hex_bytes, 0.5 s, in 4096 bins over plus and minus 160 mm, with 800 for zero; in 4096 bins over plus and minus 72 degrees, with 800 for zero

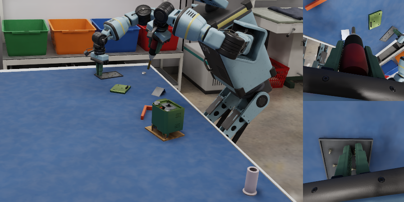R -270 788 2371, -1 100 1, -72 -1 69, 9. L 37 490 1880, -16 87 47, -71 -43 56, 37. Base. Camera 807, 2 37 93, 100 -5 0

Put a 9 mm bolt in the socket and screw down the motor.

8017FF82C800800800E9B800800800800800800FFF800800800
